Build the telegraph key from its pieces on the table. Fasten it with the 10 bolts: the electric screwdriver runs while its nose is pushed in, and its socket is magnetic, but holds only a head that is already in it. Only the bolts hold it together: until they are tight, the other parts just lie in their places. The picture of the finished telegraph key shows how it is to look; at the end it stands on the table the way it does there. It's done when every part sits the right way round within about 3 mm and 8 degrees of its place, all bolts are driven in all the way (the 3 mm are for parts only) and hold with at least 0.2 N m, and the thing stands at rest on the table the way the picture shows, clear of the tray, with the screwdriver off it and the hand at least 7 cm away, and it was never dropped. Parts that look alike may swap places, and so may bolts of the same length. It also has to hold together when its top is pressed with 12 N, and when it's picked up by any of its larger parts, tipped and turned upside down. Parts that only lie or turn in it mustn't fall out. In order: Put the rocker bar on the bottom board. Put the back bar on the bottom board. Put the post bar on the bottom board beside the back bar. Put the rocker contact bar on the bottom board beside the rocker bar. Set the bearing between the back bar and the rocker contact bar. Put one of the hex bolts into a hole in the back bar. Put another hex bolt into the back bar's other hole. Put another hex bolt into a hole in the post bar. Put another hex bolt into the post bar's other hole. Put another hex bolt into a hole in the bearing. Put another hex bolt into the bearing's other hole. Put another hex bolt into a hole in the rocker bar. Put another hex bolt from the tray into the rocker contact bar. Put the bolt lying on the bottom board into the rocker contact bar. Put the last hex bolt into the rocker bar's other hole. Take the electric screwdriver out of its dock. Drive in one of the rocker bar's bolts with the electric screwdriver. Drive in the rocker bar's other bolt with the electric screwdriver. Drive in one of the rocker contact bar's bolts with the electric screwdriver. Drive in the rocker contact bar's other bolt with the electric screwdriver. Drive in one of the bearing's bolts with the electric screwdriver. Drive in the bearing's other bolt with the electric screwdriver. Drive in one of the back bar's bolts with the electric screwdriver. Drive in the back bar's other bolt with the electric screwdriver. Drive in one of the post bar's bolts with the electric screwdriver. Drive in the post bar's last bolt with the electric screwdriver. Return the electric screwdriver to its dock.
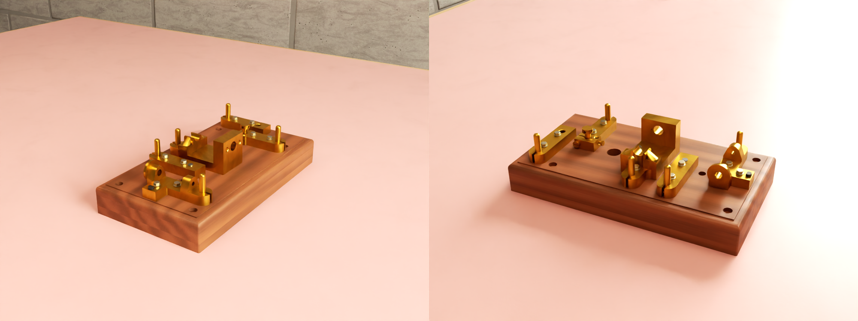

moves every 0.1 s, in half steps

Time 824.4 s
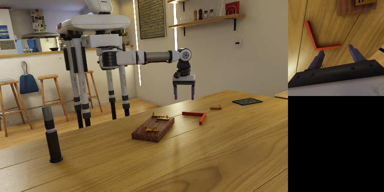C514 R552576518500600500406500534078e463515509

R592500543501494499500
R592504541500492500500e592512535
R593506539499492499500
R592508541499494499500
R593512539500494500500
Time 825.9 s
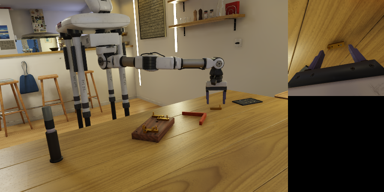C514 R599592539500600501403500523078e509526539

hold
hold
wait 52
R500504497
R500508494499500501500
R500512494
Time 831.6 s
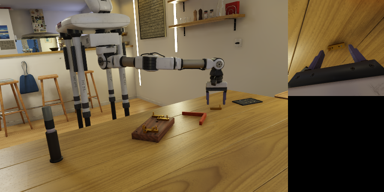C514 R599593538499600500403500524078e510526539

R500514497
R500516500
R500520500
R500522500
R500518500
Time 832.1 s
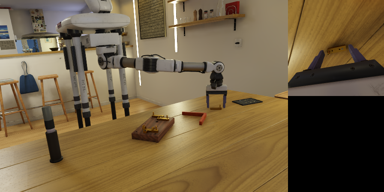C514 R599598538499600500403499524078e510529540

R500512500
R500508500
R500506500
R500504500
R500502500500500500460
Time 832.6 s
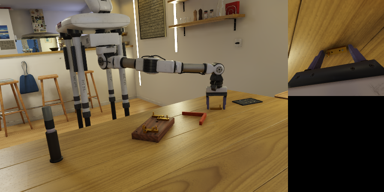C514 R599600538499600500403500524078e510530540

R500500500500500500460
R500500500500500500460
hold
R500500500500500500460
R500500500500500500460
R500500500500500500490
R500500500500500500490
R500500500500500500490
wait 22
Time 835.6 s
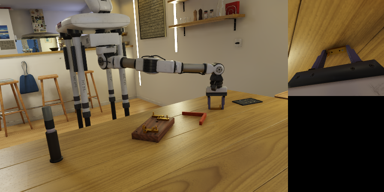C514 R599600538499600500403500523063e510530540

R500494500e500490500
R500482500
R499466501
R499454501
R490444495501492501500
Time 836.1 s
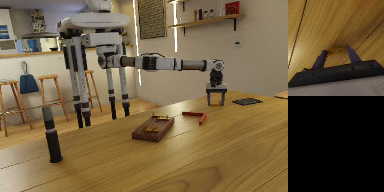C514 R599593538500600500403500523063e510526539

R474440483501476501500
R456446470500458500500
R439456458500444500500
R431468452500438500500
R431478452501436501500
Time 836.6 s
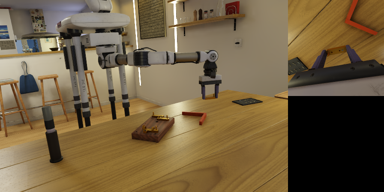C514 R586580530500600499401500483063e496518526

R433484453501434501500
R434488452501434501500
R433490450500434500500
R434494452500436500500
R434496452500436500500
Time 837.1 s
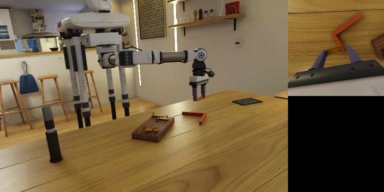C514 R568577517500600499430500429063e478516514

R434500452501434501500
R433500453501434501500
R430498456500434500500
R430498456500434500500
R430500456501436501500
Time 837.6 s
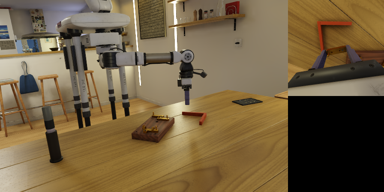C514 R550577504501600499485499401063e459516508

R431502457501436501500
R431502455500434500500
R433500453500434500500
R435500453500434500500
R437504455499434501500
